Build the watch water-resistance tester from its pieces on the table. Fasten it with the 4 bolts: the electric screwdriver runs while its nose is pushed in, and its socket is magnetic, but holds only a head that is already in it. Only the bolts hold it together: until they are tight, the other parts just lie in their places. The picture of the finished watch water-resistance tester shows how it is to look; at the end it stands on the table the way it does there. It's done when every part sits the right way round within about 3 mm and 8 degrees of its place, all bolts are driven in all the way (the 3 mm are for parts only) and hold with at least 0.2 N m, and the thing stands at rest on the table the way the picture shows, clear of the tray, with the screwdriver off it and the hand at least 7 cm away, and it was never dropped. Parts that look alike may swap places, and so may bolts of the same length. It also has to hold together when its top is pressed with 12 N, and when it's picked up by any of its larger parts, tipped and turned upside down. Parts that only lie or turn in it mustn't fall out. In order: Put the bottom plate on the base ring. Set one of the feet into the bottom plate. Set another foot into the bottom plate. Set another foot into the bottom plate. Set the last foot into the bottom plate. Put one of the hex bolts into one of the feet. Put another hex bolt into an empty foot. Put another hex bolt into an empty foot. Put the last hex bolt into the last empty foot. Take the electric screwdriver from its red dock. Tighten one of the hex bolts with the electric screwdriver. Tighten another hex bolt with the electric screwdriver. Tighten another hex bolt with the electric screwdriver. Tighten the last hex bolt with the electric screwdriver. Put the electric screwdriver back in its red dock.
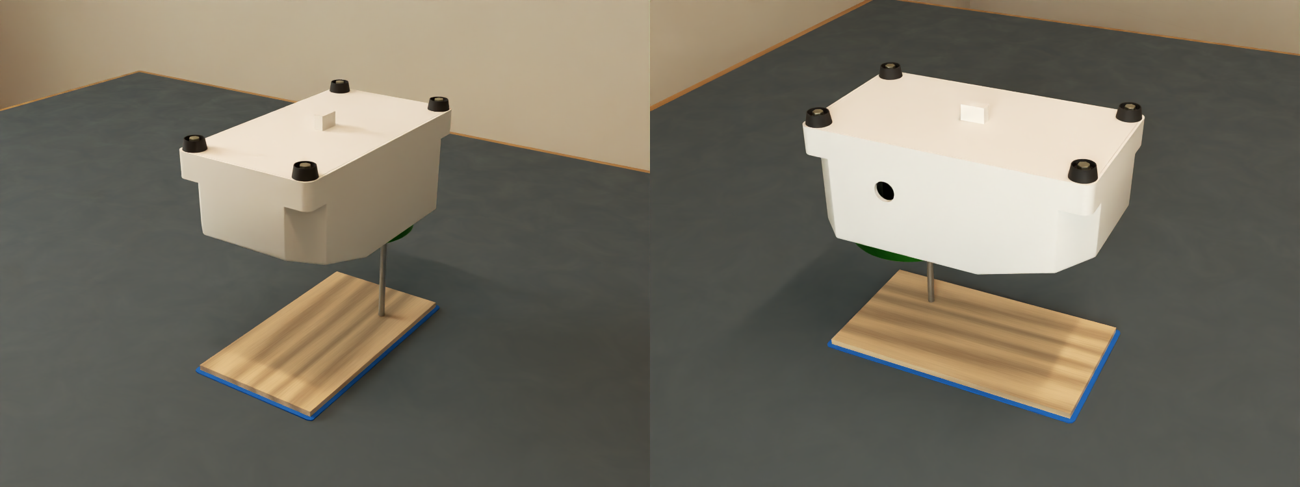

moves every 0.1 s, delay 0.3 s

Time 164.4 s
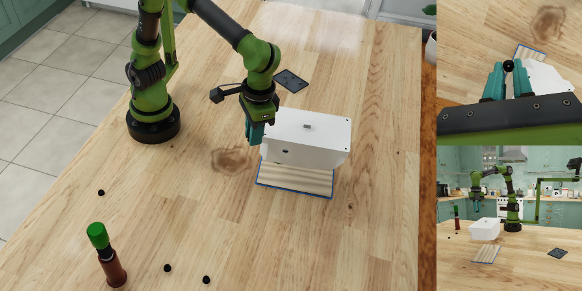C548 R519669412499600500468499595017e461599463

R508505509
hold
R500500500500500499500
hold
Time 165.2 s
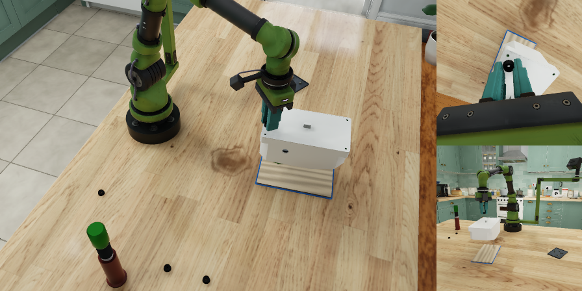C548 R527671421500600500465500594017e463599463

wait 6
R500501500
R499505499
R497510499
R497513498
R499513499
R500511500
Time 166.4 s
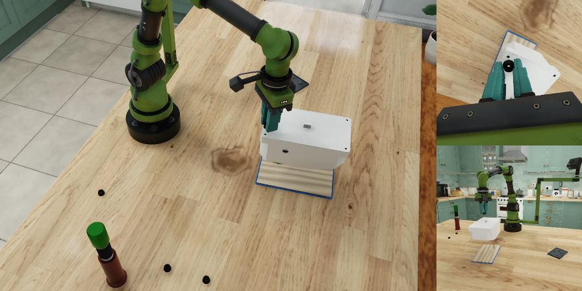C548 R526673421499600500465499594017e463599463

R500507501500500500514
R500504501500500500512
hold
hold
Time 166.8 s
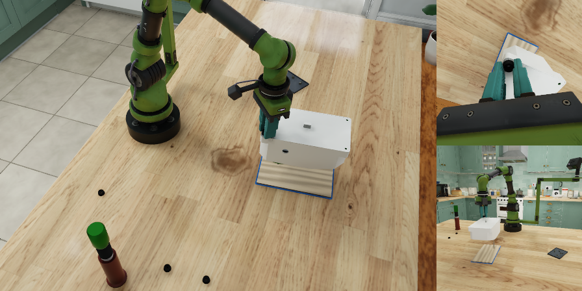C548 R526677421500600500465499594017e464599463

hold
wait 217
R499497499
R499492499
R500488499
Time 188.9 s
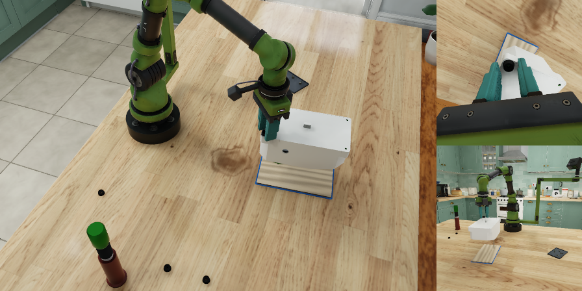C548 R526677421500600500465500594029e464599463

R500487499500500500531
R495485490500501500500
R488484478500503500500
R482494467500505500500
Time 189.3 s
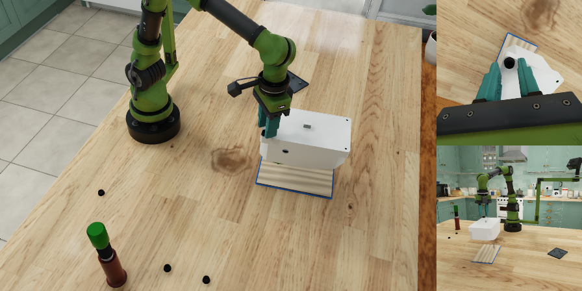C548 R526673420500600500465500594029e463599463

R478508460500506500500
R477517457500507500500
R478521458500507500500
R479524459500507500500
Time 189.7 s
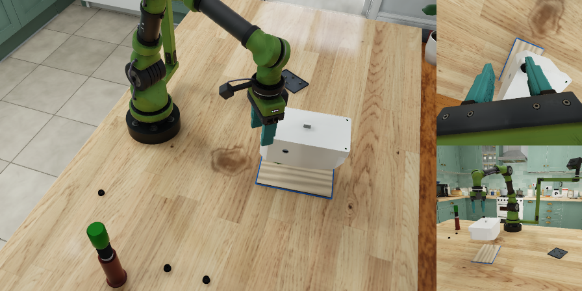C548 R519671407500600500471499596060e463600460

R480527458500507500500
R481529458499507500500
R481529459499508500500
R481530460500508500500
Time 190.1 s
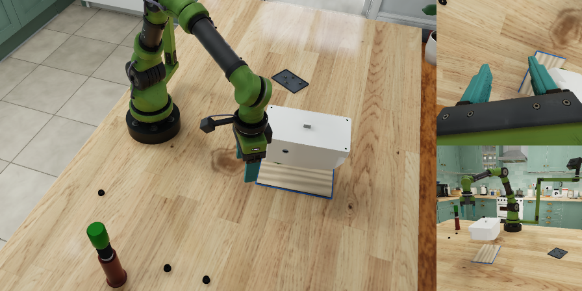C548 R510681389500600501481499598060e466604450

R481532461500508500500
R481535463499507500500
R481537464499507500500
R482538466499507500500
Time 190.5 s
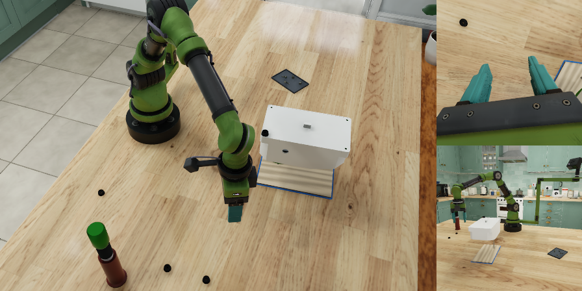C548 R502694371500600501493499600060e470612437

R484538469500506500500
R486533473500505500500
R488528477499504500500
R491521482499503500500
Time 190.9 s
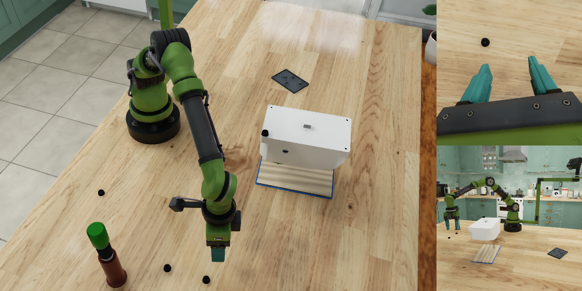C548 R495711357499600501503499600060e471623424

R494515487
R497508493
hold
hold
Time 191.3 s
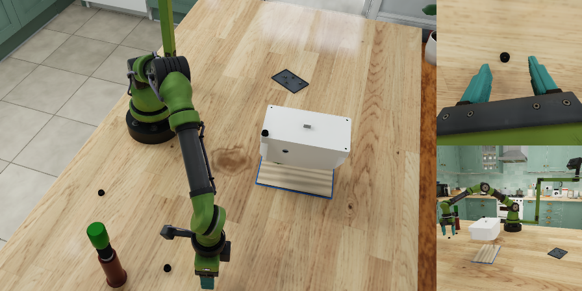C548 R491721348499600501507499600060e471632416

R500500500
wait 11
R500504500500500500470
R500511501
R501514501
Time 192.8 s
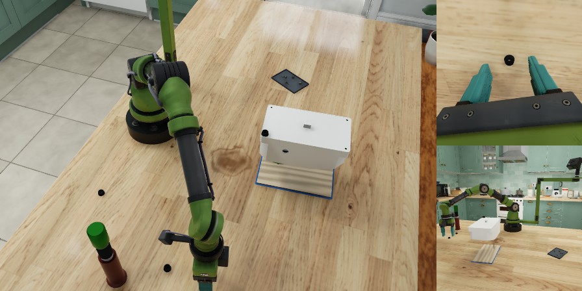C548 R490721348499600501507499600060e470633416

R501512501
R500508501
hold
hold
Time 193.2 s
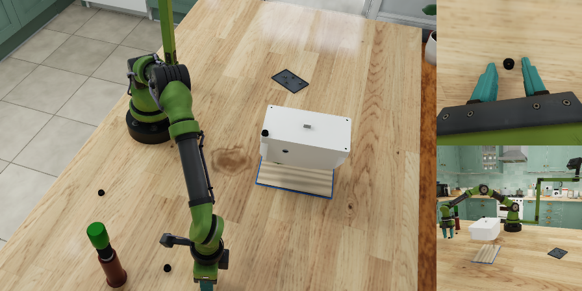C548 R491726348500600501507499600030e471634415

hold
R500501500500500500483
hold
hold
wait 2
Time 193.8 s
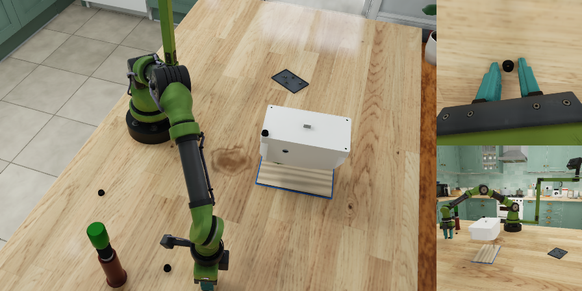C548 R490727348500600500507500600030e471634415

hold
hold
R500501500500500500493
R500501500500500500504
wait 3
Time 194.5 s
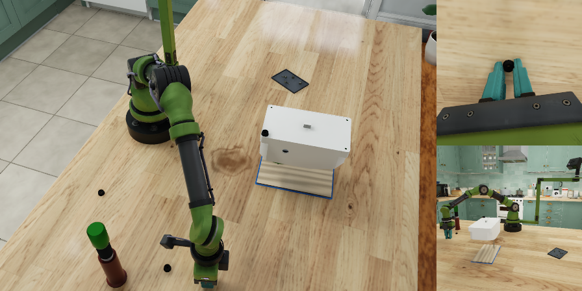C548 R490727348500600500507500600018e471634415

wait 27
R500497500
R500493500
R500487500
R501483502
R505476511500501500500
R510469522501502500500
R513468531500503500500
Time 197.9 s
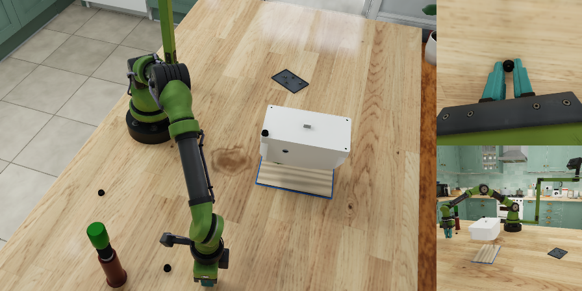C548 R490723348500600500507500600018e470632416

R515472538500503500500
R516474541501503500500
R517475543501503500500
R517476543501504500500
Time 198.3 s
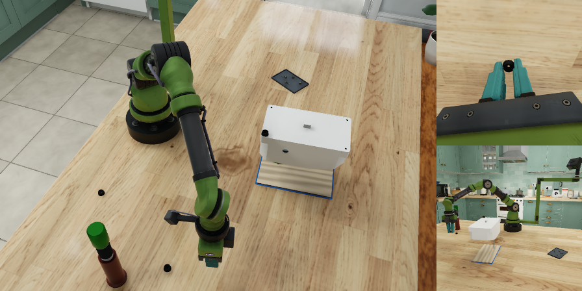C548 R495711359500600500510500599018e471619428

R517476543501504500500
R516475544501504501500
R516475545500503501500
R515476546500503500500
